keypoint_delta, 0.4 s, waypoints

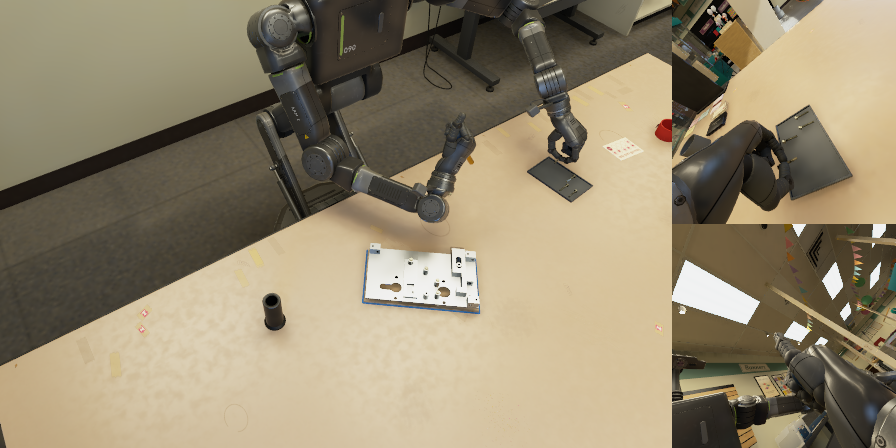R 260 801 1000, -23 -40 88, 80 -60 -6, 0, tips 67 94 79, 21 38 75, 5 33 71, -11 28 66, -28 40 74. L 618 1025 1086, 0 100 0, -70 0 72, 0, tips 18 -39 107, 19 -52 108, 7 -44 69, -10 -41 62, -21 -40 55. Base. Camera 1057, 0 77 64, 100 0 0

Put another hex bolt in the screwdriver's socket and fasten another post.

R500499501499501499499501500t498501501i500501496m500501494r500502495l500501497 L464476576492500495510500509t500499500i500502498m500500500r500500500l500500500 B500500500
